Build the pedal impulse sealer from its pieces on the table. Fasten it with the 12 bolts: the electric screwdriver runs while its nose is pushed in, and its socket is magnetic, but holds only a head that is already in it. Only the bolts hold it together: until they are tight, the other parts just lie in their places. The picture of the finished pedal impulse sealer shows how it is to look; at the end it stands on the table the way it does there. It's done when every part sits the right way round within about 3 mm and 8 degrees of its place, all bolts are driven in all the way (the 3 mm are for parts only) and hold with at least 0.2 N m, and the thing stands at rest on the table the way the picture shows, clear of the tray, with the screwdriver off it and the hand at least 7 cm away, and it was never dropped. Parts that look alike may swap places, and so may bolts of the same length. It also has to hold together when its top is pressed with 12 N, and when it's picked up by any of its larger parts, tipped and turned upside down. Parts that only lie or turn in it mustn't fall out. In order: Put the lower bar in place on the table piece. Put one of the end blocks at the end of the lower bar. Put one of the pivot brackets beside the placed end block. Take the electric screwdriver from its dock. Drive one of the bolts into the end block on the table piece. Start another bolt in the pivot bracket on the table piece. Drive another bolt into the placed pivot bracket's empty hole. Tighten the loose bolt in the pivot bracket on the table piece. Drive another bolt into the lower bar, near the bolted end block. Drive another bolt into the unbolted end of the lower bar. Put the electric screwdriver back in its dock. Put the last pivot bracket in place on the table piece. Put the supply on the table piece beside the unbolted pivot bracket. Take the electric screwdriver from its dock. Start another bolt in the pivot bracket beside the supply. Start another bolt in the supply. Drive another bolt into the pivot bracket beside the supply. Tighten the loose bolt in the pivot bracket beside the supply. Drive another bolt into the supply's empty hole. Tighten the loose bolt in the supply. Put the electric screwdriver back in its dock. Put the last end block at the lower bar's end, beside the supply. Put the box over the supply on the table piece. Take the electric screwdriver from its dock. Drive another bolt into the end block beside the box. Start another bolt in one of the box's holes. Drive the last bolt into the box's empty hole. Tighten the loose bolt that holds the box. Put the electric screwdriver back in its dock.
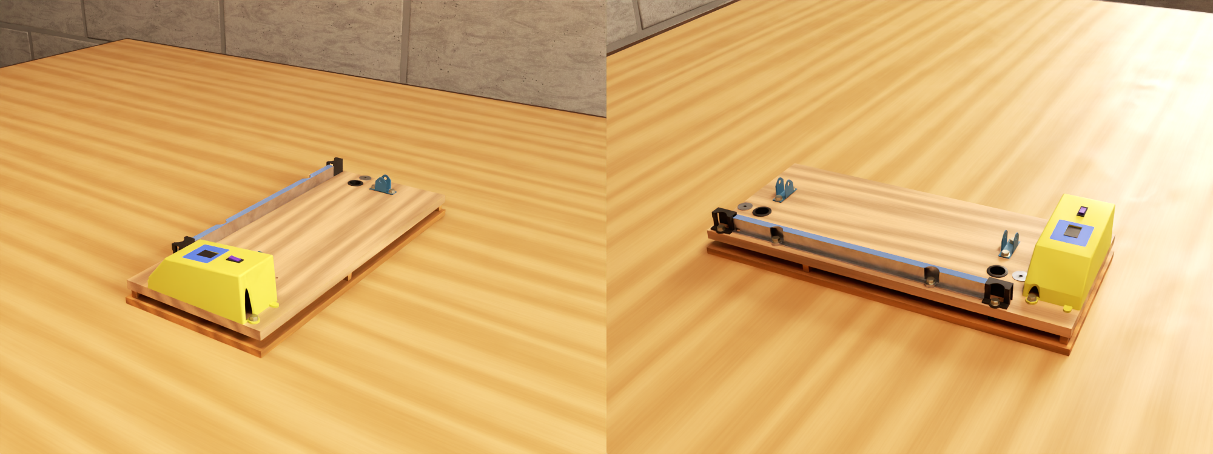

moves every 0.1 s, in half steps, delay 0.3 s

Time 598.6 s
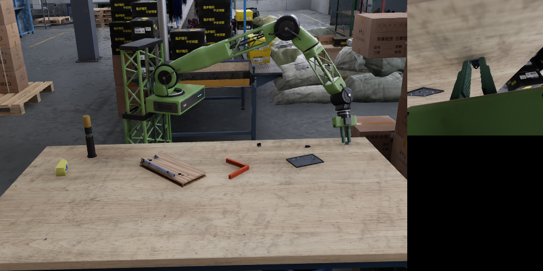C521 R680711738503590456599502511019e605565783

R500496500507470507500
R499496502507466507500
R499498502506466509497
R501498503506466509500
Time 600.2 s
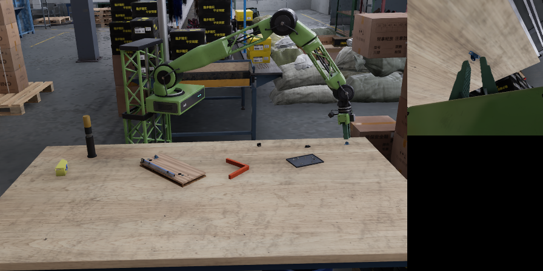C521 R681707739510598482550511586021e599559773

R502500501506466509500
R502500501508466510500
R501502498509466508500
R499502497507468507500
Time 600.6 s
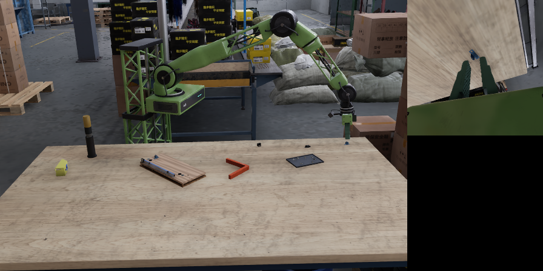C521 R681706740506599490522508597021e599560770

R501502498505472506500
R500502500505478506500
R498506499504484505500
R500510500501490503500
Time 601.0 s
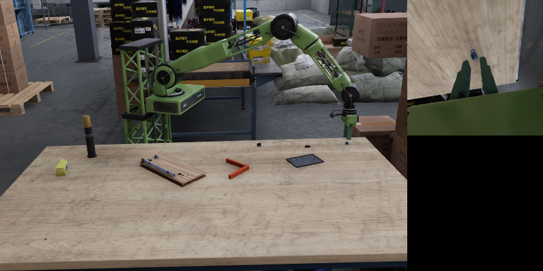C521 R682707740501600497498503600021e600564768

R500510500
hold
hold
hold
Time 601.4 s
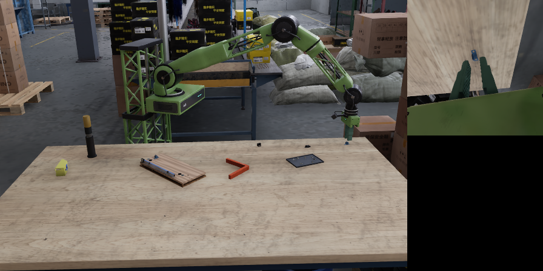C521 R681708740499600498489502599021e601566768

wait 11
R500504500
R502508501
R502512501
R500512500
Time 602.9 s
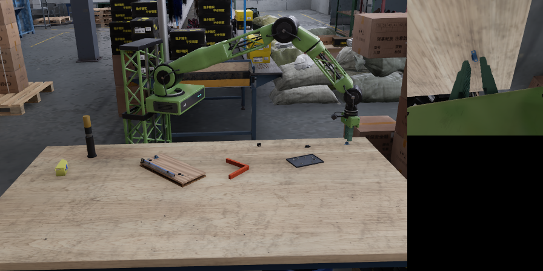C521 R681709740499600498489502599021e601566767

R500510500
R500510500
R500512500
R498512499
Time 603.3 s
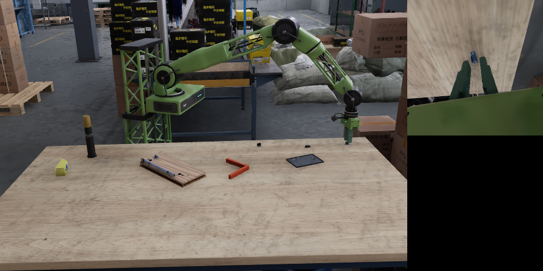C521 R682711740499600498489502599021e601568767

R500510500
R500506500
R500504500
R500502500
